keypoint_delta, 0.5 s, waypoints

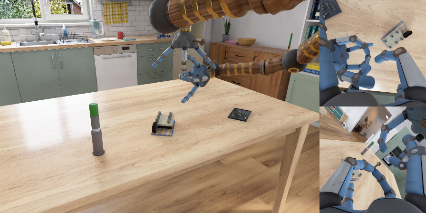R 127 320 1144, -71 0 -70, -70 0 71, 0, tips 0 -9 162, 115 0 177, 0 9 162, -116 0 177. L 119 268 1137, -1 100 0, -9 0 -100, 22, tips 0 21 162, 146 0 157, 0 -21 163, -145 0 158. Base. Camera 524, 0 38 93, 100 0 0

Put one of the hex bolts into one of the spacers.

R495500495501500500501500500t500504497i501500500m501494496 L501500500499500505499500496t500500500i501500499m500500500r500500500 B500500500
